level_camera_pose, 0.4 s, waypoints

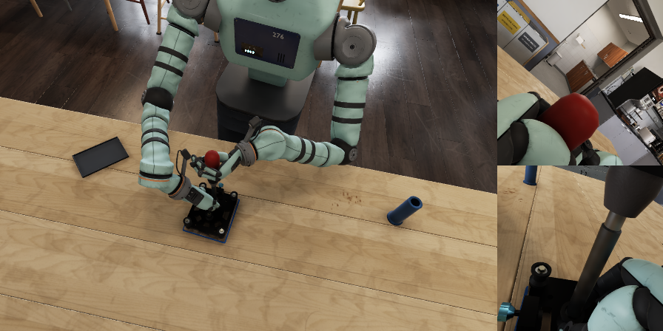R -47 750 358, 29 90 33, 75 1 -66, 3, tips 13 29 104, 13 52 105, 5 38 53. L -89 554 364, -99 -10 11, 13 -11 99, 0, tips 13 -48 96, 16 -30 99, 4 -31 98. Base. Camera 1554, 6 84 54, 100 -7 0
R488687340529590533575501434003t500500500i500500500m500500500 L478638341401490511513489599000t500500500i500500500m500500500 B500500500

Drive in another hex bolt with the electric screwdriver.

R488687339529590533575501434000t501508498i501493498 L478639341401490511513489599000t508483489i498514490
